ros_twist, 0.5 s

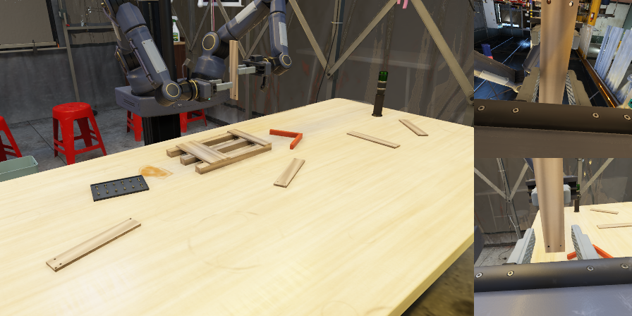R 444 -48 222, -1 100 0, 100 1 0, 52. L 444 10 263, 0 -100 0, 100 0 -1, 38. Base. Camera 1442 -798 477, -71 58 -40, 63 78 0

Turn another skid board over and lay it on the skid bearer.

right_twist: {linear: {x: 0.000, y: 0.056, z: 0.003}, angular: {x: 0.00, y: 0.02, z: 0.01}}
right_gripper: {position: 0.052}
left_twist: {linear: {x: 0.000, y: 0.000, z: 0.000}, angular: {x: 0.00, y: 0.00, z: 0.00}}
left_gripper: {position: 0.030}
cmd_vel: {linear: {x: 0.000, y: 0.000}, angular: {z: 0.000}}
